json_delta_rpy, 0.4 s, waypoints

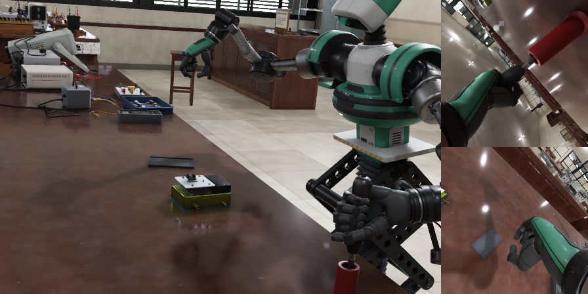R 517 -298 278, 0 0 -100, 100 0 0, 5, tips 18 32 107, 18 62 108, 7 43 75, -10 40 66, -21 39 59. L 584 677 180, 93 34 -11, -33 93 16, 0, tips 35 -64 103, 20 -39 66, 6 -37 66, -9 -34 62, -22 -32 59. Base. Camera 1106 1400 540, -37 -89 -26, -93 36 8

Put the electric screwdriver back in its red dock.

{"right": {"position": {"x": -0.2, "y": -0.5, "z": 0.0}, "thumb": {"thumb_x": -0.8, "thumb_y": 0.1, "thumb_z": 0.2}, "index": {"index_x": -0.3, "index_y": -0.7, "index_z": 0.1}, "middle": {"middle_x": 0.0, "middle_y": 0.0, "middle_z": 0.1}, "ring": {"ring_x": 0.0, "ring_y": 0.3, "ring_z": -0.5}, "little": {"little_x": 0.1, "little_y": 0.0, "little_z": 0.1}}, "left": {"position": {"x": -0.1, "y": -0.7, "z": -13.2}, "rotation": {"roll": -0.2, "pitch": 0.4, "yaw": 0.0}, "thumb": {"thumb_x": -0.5, "thumb_y": -1.0, "thumb_z": -0.6}, "index": {"index_x": 0.1, "index_y": -6.0, "index_z": -8.9}, "middle": {"middle_x": -0.4, "middle_y": -7.2, "middle_z": -6.8}, "ring": {"ring_x": -1.4, "ring_y": -8.0, "ring_z": -7.6}, "little": {"little_x": -0.9, "little_y": -10.0, "little_z": -11.0}}, "base": {"forward": 0.1, "left": 0.0, "turn_left": 0.0}}
